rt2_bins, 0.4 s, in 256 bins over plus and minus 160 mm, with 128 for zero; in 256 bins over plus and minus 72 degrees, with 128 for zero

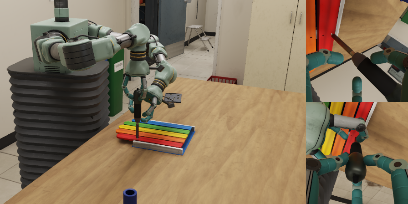R 417 -272 972, 0 0 -100, -33 -94 0, 28, tips 0 -24 144, 18 10 143, -18 11 143. L 422 -256 881, -38 -71 -59, 63 -67 40, 50, tips 0 33 134, 28 -17 134, -28 -16 133. Base. Camera 621 -1565 1421, -10 94 -34, 99 12 2

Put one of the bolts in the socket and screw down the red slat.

0 128 128 127 128 128 128 231 128 128 127 128 128 128 128 128 128 124 120 131 128 128 128 166 128 128 128 128 128 128 128 128 128 128 128 128
